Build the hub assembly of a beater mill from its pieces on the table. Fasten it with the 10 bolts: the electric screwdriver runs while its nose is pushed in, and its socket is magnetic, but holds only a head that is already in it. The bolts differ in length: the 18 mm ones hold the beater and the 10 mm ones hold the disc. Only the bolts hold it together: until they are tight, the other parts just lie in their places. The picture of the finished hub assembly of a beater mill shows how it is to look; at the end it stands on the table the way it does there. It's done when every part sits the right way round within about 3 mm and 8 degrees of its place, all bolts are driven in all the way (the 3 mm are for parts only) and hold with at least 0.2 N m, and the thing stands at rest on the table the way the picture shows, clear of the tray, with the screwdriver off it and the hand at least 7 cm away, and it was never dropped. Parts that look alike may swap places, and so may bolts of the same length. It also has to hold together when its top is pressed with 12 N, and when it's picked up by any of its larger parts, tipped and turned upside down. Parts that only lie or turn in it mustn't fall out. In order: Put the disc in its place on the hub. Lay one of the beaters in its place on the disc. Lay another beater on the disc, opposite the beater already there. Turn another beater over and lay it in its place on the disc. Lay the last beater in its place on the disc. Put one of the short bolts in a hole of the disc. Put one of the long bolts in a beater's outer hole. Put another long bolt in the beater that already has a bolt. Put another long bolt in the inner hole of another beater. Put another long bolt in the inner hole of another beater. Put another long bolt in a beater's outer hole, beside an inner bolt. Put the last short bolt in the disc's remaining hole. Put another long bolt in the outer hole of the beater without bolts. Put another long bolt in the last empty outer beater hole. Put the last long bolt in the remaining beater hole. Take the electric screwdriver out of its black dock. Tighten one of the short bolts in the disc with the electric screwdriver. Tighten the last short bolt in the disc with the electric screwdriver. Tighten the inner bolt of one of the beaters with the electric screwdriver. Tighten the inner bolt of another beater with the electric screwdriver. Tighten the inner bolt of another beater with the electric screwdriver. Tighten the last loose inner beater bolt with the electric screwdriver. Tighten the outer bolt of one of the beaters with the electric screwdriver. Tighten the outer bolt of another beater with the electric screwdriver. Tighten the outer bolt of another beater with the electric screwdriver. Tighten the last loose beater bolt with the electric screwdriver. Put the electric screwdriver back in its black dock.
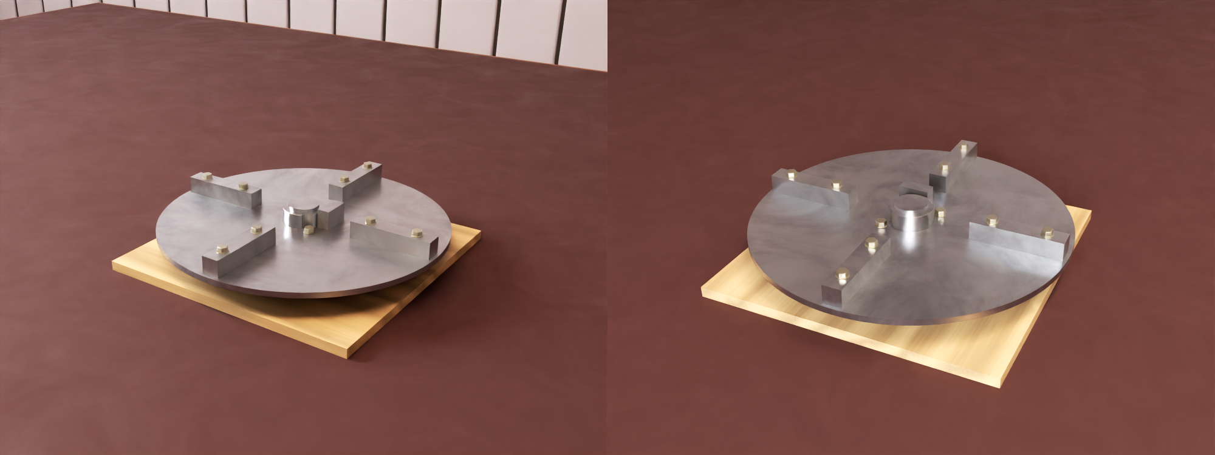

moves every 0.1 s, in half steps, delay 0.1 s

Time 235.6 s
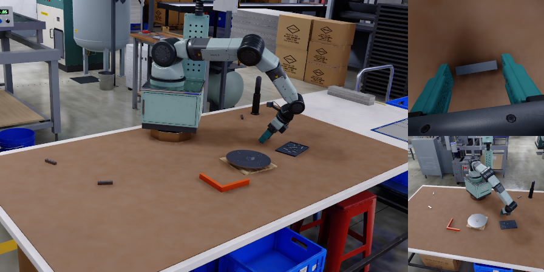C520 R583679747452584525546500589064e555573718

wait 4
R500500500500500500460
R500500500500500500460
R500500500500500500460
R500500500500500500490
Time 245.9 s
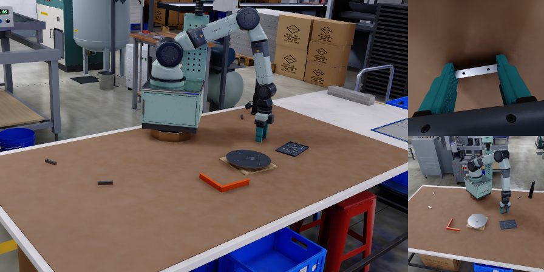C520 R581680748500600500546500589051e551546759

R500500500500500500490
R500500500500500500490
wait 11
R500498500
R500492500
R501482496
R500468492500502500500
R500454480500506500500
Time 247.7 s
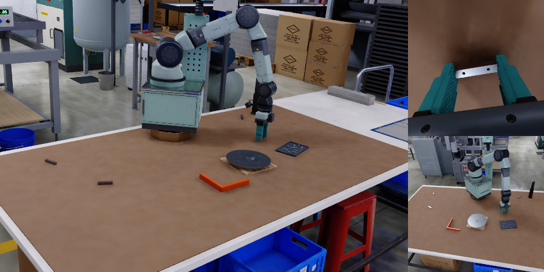C520 R581678748500600500547500588051e551545759

R501444464500508502500
R499444445500512502500
R496454428500518500500
R493468413500520500500
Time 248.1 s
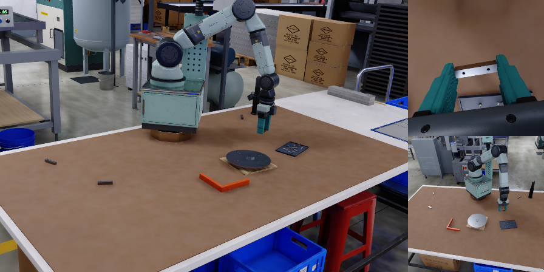C520 R581666739500600500553501585051e546536757

R491482402500522500500
R490492400500522500500e501502445
R488498398500524500500
R484502397500524500500
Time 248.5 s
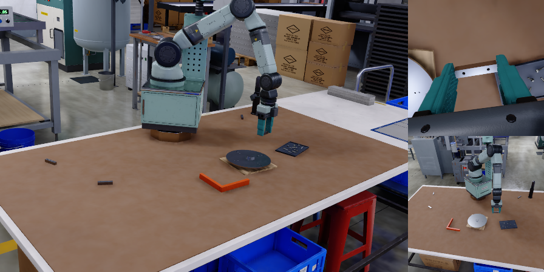C520 R579663718499600500566500575051e545534745

R484502399500524500500
R481508404500522500500
R480518416498520500500
R479528431498516500500
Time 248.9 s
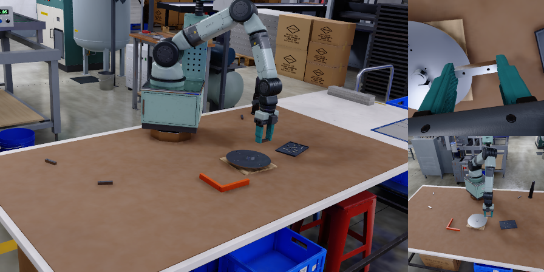C520 R575664697499600500578500562051e545537732

R486534448500512500500
R492532470
R497524487500502500500
R499514496
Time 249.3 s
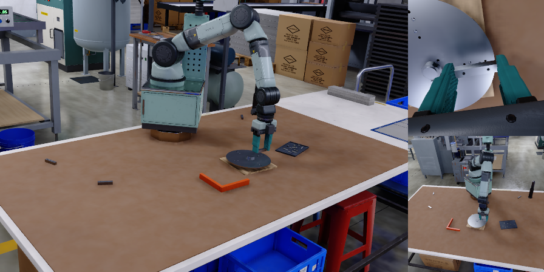C520 R572671688499600500582501557051e546543723

hold
hold
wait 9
R500502500
R500504500
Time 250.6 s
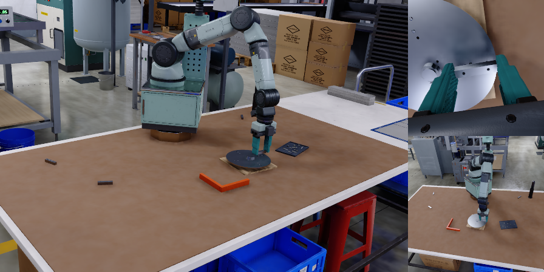C520 R572672688499600500583501556051e546544722

R500506500
R500506500
R500506498
hold
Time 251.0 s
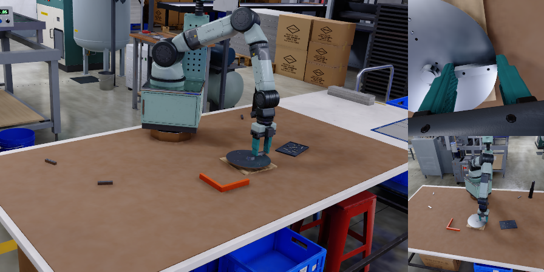C520 R572673688499600500583501556051e547545721

R500502500
R500502500
hold
R500502500
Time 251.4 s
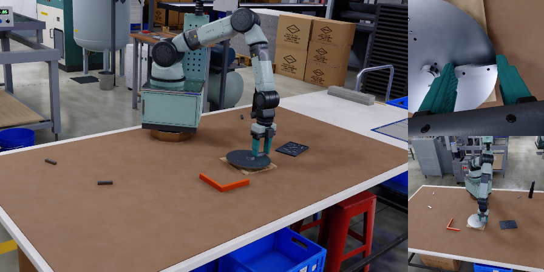C520 R572674687499600500583500556051e547545721

hold
hold
R498502500
hold
R500502500
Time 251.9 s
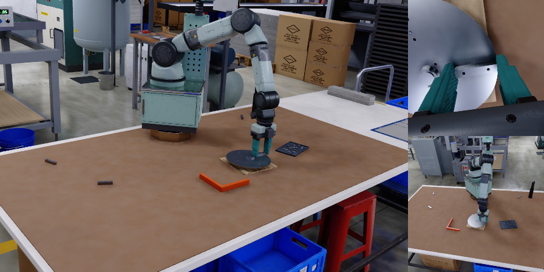C520 R572674687499600500583500556051e547546721

R500502500
hold
R500502500
R500500500
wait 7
R500500500500500500514
R500500500500500500507
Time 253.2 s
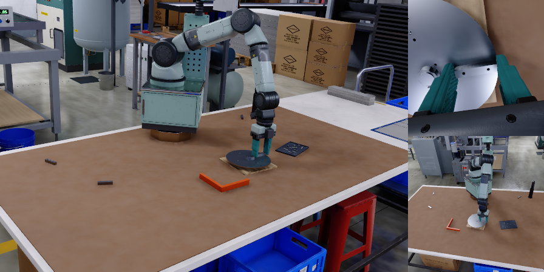C520 R572675687499600500583500556051e547546721

hold
hold
hold
hold
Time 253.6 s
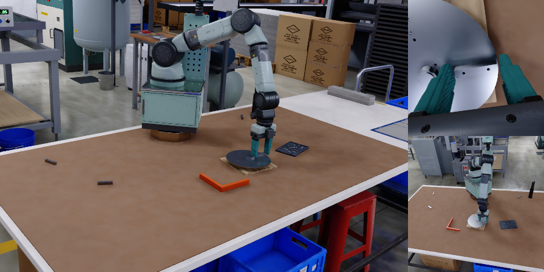C520 R572675687499600500583500556058e547546721

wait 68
R500498500
R500492500
R499482496
R494472491500502500500
R484462480
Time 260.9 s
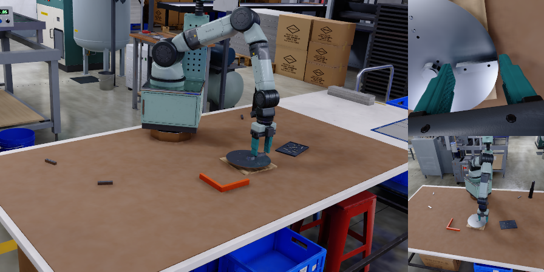C520 R572672687499600500583500556058e546544721

R470458465500504500500
R455460448500504500500
R444470436500506500500
R431480427500506500500
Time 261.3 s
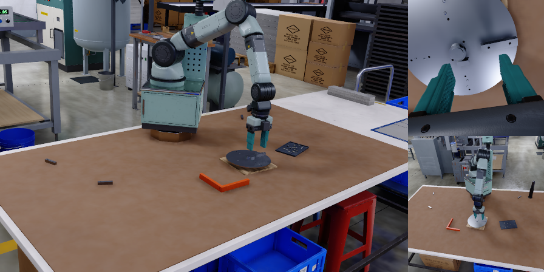C520 R564663678500600500584500554058e541538718

R430490431500506500500
R424494430500508500505
R424498432500506500500
R422500431500506500508
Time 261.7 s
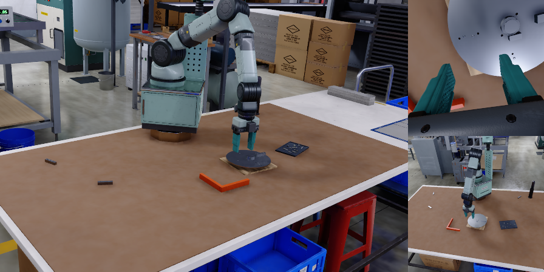C520 R549661663500600500587500549064e532535706

R420502433500506500500e463504452
R417502436500508500505
R417500438500508500500
R414498440500506500504
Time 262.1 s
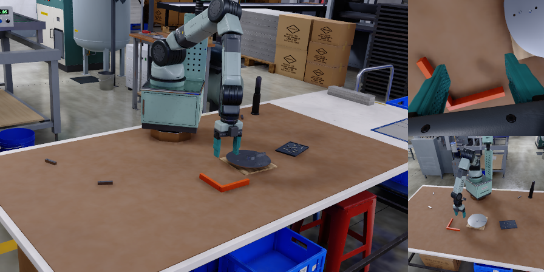C520 R532661649500600500589500545072e524535695

R413498444500506502500
R411500445500506502504
R411502447500506500500
R410502449498506500504
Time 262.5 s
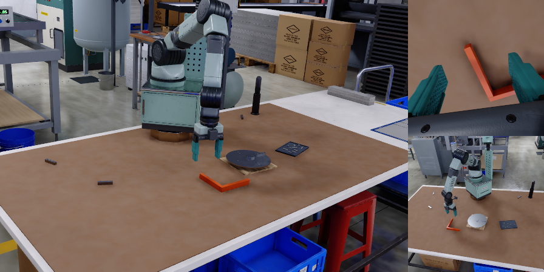C520 R513661636500600501591500541080e513536685

R406500452498506500500
R405500454500506500500
R406500461500506500500
R402500462500508500500e450514474
